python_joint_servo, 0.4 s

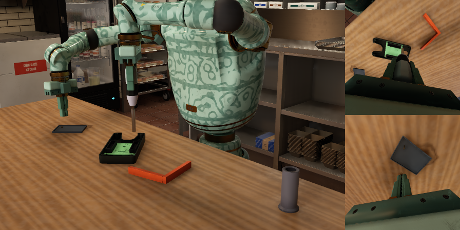R joints 90 50 -86 92 -123 95 101, 553 -264 839, 4 11 -99, -100 -5 -5, 2. L joints 119 29 -97 100 139 -109 59, 500 112 995, 0 0 -100, 70 71 1, 33. Torso joints 243. Base. Camera 1209 1150 1266, -61 -74 -28, -76 64 -2
right.servo_j([1.567, 0.868, -1.499, 1.612, -2.155, 1.650, 1.758])
right.gripper.move(0.002)
left.servo_j([2.072, 0.515, -1.686, 1.739, 2.431, -1.897, 1.035])
left.gripper.move(0.033)
torso.move(0.243)
base.move(0.000, 0.000, 0.000)

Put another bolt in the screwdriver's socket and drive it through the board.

right.servo_j([1.653, 0.779, -1.620, 1.599, -2.185, 1.692, 1.318])
right.gripper.move(0.000)
left.servo_j([2.074, 0.515, -1.685, 1.738, 2.434, -1.899, 1.036])
left.gripper.move(0.023)
